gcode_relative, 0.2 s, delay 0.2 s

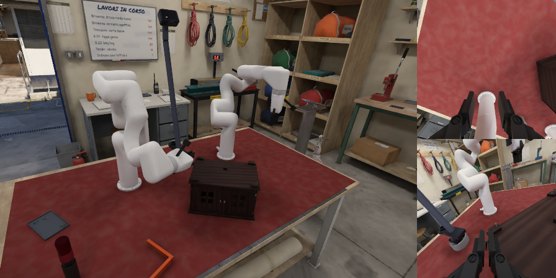R 297 -93 236, -46 87 -16, 87 41 -29, 6. L 299 470 330, 0 0 -100, 50 -87 0, 40. Camera 1111 -556 762, -74 52 -42, 55 83 5

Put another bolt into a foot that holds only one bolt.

T1 G91 G1 X-5.1 Y10.4 Z-1.8 A2.7 B-3.6 C0.2 S0.1
